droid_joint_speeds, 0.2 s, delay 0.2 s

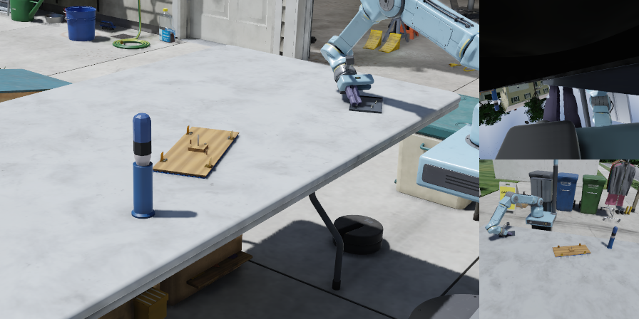R joints 18 67 -4 70 -24 121 -32, 534 -123 20, -65 50 -57, -60 -80 0, 6. Torso joints 460. Base. Camera -449 1835 680, 54 -76 -37, -80 -59 4

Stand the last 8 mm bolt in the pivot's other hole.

[0.02, -0.19, 0.04, 0.04, -0.16, 0.22, -0.08, 1.00, 0.000, 0.000, 0.000, 0.00]
